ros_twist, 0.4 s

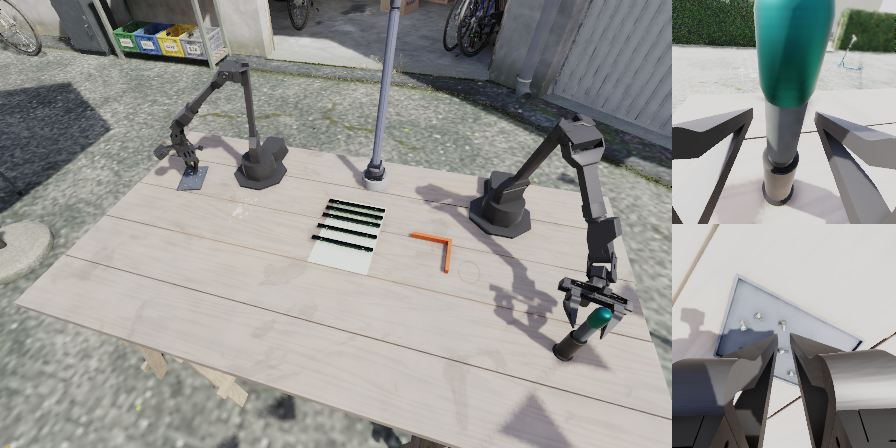R 150 -717 799, 0 0 -100, 67 74 0, 11. L 536 624 894, 95 -20 -25, -21 -98 1, 55. Camera 1066 196 1683, -64 -22 -73, -29 96 -3

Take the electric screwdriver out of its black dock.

right_twist: {linear: {x: 0.000, y: 0.000, z: 0.000}, angular: {x: 0.00, y: 0.00, z: 0.00}}
right_gripper: {position: 0.011}
left_twist: {linear: {x: 0.002, y: 0.000, z: -0.001}, angular: {x: 0.00, y: 0.00, z: 0.01}}
left_gripper: {position: 0.048}
